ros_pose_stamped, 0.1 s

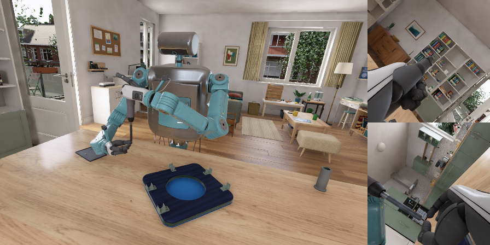R 496 -50 160, -33 91 25, 94 34 1, 2, tips 18 35 106, 18 59 108, 7 44 70. L 448 -93 395, -73 -68 7, -69 73 -5, 0, tips 64 -95 80, 22 -33 64, 5 -30 62. Base. Camera 1108 356 497, -91 -27 -30, -31 95 7
right_pose: {position: {x: 0.4963, y: -0.0498, z: 0.1597}, orientation: {x: -0.349, y: -0.501, z: -0.458, w: 0.646}}
right_gripper: {position: 0.0023}
right_thumb: {thumb_x: 0.0177, thumb_y: 0.0345, thumb_z: 0.1065}
right_index: {index_x: 0.0182, index_y: 0.0592, index_z: 0.1080}
right_middle: {middle_x: 0.0067, middle_y: 0.0445, middle_z: 0.0703}
left_pose: {position: {x: 0.4478, y: -0.0932, z: 0.3954}, orientation: {x: 0.233, y: -0.640, z: 0.288, w: 0.673}}
left_gripper: {position: 0.0000}
left_thumb: {thumb_x: 0.0645, thumb_y: -0.0955, thumb_z: 0.0796}
left_index: {index_x: 0.0218, index_y: -0.0332, index_z: 0.0635}
left_middle: {middle_x: 0.0046, middle_y: -0.0304, middle_z: 0.0622}
base: {forward: 0.0000, left: 0.0000, turn_left: 0.000}

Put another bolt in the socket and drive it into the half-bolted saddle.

right_pose: {position: {x: 0.4962, y: -0.0508, z: 0.1587}, orientation: {x: -0.350, y: -0.501, z: -0.458, w: 0.646}}
right_gripper: {position: 0.0022}
right_thumb: {thumb_x: 0.0178, thumb_y: 0.0347, thumb_z: 0.1067}
right_index: {index_x: 0.0181, index_y: 0.0593, index_z: 0.1080}
right_middle: {middle_x: 0.0058, middle_y: 0.0443, middle_z: 0.0715}
left_pose: {position: {x: 0.4475, y: -0.0932, z: 0.3961}, orientation: {x: 0.234, y: -0.642, z: 0.288, w: 0.671}}
left_thumb: {thumb_x: 0.0633, thumb_y: -0.0958, thumb_z: 0.0797}
left_index: {index_x: 0.0215, index_y: -0.0357, index_z: 0.0614}
left_middle: {middle_x: 0.0047, middle_y: -0.0344, middle_z: 0.0577}
base: {forward: -0.0002, left: 0.0002, turn_left: 0.000}
